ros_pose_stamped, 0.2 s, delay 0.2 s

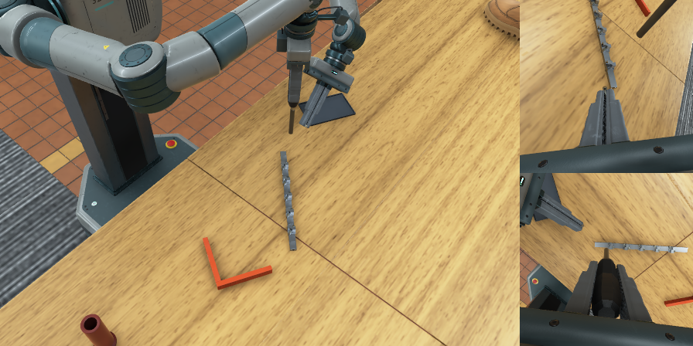R 589 110 268, 0 0 -100, 62 -78 0, 28. L 569 207 75, 7 -74 -67, -68 -52 51, 2. Base. Camera 1058 -569 1020, -39 47 -79, 76 65 0
right_pose: {position: {x: 0.5890, y: 0.1103, z: 0.2675}, orientation: {x: -0.945, y: -0.328, z: 0.001, w: 0.001}}
right_gripper: {position: 0.0281}
left_pose: {position: {x: 0.5695, y: 0.2068, z: 0.0747}, orientation: {x: 0.854, y: -0.323, z: 0.177, w: 0.367}}
left_gripper: {position: 0.0016}
base: {forward: 0.0000, left: 0.0000, turn_left: 0.000}

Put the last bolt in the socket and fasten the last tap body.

right_pose: {position: {x: 0.5889, y: 0.1103, z: 0.2684}, orientation: {x: -0.945, y: -0.328, z: 0.001, w: 0.001}}
right_gripper: {position: 0.0195}
left_pose: {position: {x: 0.5819, y: 0.1682, z: 0.0875}, orientation: {x: 0.680, y: -0.457, z: 0.363, w: 0.444}}
left_gripper: {position: 0.0002}
